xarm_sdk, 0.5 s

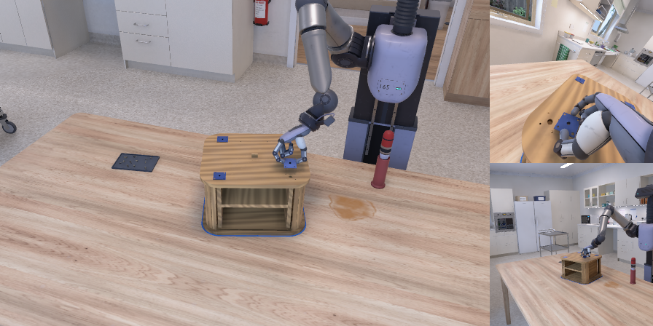R 544 -237 209, 44 15 -89, 31 -95 0, 18, tips 14 18 91, 14 60 91, 5 38 53, -8 36 47. Base. Camera 1573 -42 912, -79 -25 -56, -31 95 1
arm.set_servo_cartesian([543.5, -237.4, 208.8, -179.7, -27.5, 18.0])
arm.set_gripper_position(189)
arm.move_thumb(14.0, 18.2, 90.9)
arm.move_index(14.3, 59.8, 91.3)
arm.move_middle(5.5, 37.8, 53.1)
arm.move_ring(-8.3, 35.9, 47.3)
base.move(0.0, 0.0, 0.0)

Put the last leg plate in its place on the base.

arm.set_servo_cartesian([567.9, -228.8, 197.2, -180.6, -41.1, 18.5])
arm.set_gripper_position(32)
arm.move_thumb(13.8, 24.2, 88.8)
arm.move_index(14.9, 55.1, 89.9)
arm.move_middle(5.5, 37.3, 53.5)
arm.move_ring(-8.3, 36.0, 47.2)
base.move(0.0, 0.2, 0.0)
